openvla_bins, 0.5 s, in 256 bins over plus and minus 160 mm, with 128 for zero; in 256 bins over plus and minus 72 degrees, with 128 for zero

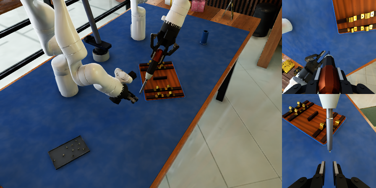R -37 15 1057, 46 26 85, 67 52 -52, 16. L 74 -167 1020, -40 85 33, 92 37 16, 30. Camera 1617, 0 -72 -70

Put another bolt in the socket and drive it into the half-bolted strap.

91 142 105 136 126 156 27 140 118 124 121 183 141 1
